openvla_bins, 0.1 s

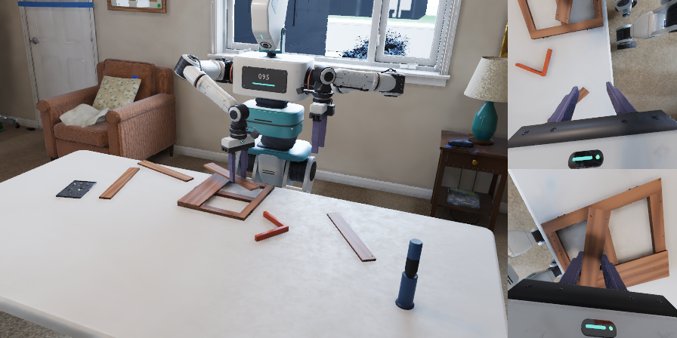R -63 31 1791, -3 93 37, -76 22 -61, 44. L 231 -81 1649, -3 93 37, 40 -33 86, 68. Base. Camera 767, 3 -93 -37

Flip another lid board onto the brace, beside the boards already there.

126 128 129 129 105 119 62 128 128 128 128 128 128 135 128 128 128
